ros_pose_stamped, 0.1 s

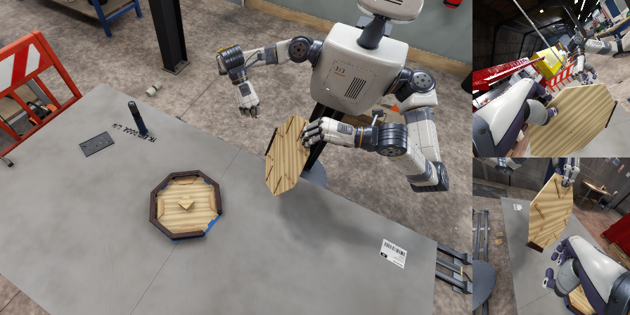R 396 -269 357, -14 19 -97, 68 73 5, 9, tips 17 30 106, 18 64 108, 6 44 74, -10 40 66, -21 39 60. L 500 -50 467, 9 -57 -82, -14 81 -57, 0, tips 16 -42 123, 21 -55 126, 4 -52 125, -12 -49 120, -27 -51 109. Base. Camera 1017 -53 1048, -49 -22 -84, -47 88 5
right_pose: {position: {x: 0.3961, y: -0.2693, z: 0.3567}, orientation: {x: -0.359, y: -0.925, z: -0.066, w: 0.102}}
right_gripper: {position: 0.0094}
right_thumb: {thumb_x: 0.0172, thumb_y: 0.0296, thumb_z: 0.1064}
right_index: {index_x: 0.0175, index_y: 0.0644, index_z: 0.1080}
right_middle: {middle_x: 0.0061, middle_y: 0.0435, middle_z: 0.0741}
right_ring: {ring_x: -0.0097, ring_y: 0.0401, ring_z: 0.0659}
right_little: {little_x: -0.0213, little_y: 0.0392, little_z: 0.0595}
left_pose: {position: {x: 0.4997, y: -0.0503, z: 0.4671}, orientation: {x: -0.079, y: 0.951, z: -0.300, w: 0.024}}
left_gripper: {position: 0.0000}
left_thumb: {thumb_x: 0.0164, thumb_y: -0.0417, thumb_z: 0.1234}
left_index: {index_x: 0.0213, index_y: -0.0551, index_z: 0.1256}
left_middle: {middle_x: 0.0041, middle_y: -0.0522, middle_z: 0.1246}
left_ring: {ring_x: -0.0121, ring_y: -0.0492, ring_z: 0.1205}
left_little: {little_x: -0.0275, little_y: -0.0505, little_z: 0.1092}
base: {forward: 0.0000, left: 0.0000, turn_left: 0.000}

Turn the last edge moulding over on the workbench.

right_pose: {position: {x: 0.3962, y: -0.2695, z: 0.3568}, orientation: {x: -0.359, y: -0.925, z: -0.066, w: 0.102}}
right_gripper: {position: 0.0099}
right_thumb: {thumb_x: 0.0171, thumb_y: 0.0295, thumb_z: 0.1064}
right_index: {index_x: 0.0174, index_y: 0.0641, index_z: 0.1079}
right_middle: {middle_x: 0.0060, middle_y: 0.0437, middle_z: 0.0744}
right_ring: {ring_x: -0.0098, ring_y: 0.0401, ring_z: 0.0659}
right_little: {little_x: -0.0206, little_y: 0.0395, little_z: 0.0598}
left_pose: {position: {x: 0.5014, y: -0.0489, z: 0.4659}, orientation: {x: -0.075, y: 0.953, z: -0.294, w: 0.021}}
left_thumb: {thumb_x: 0.0136, thumb_y: -0.0768, thumb_z: 0.1034}
left_index: {index_x: 0.0184, index_y: -0.0264, index_z: 0.1088}
left_middle: {middle_x: 0.0049, middle_y: -0.0412, middle_z: 0.1179}
left_ring: {ring_x: -0.0111, ring_y: -0.0435, ring_z: 0.1176}
left_little: {little_x: -0.0273, little_y: -0.0514, little_z: 0.1092}
base: {forward: 0.0000, left: 0.0002, turn_left: 0.000}
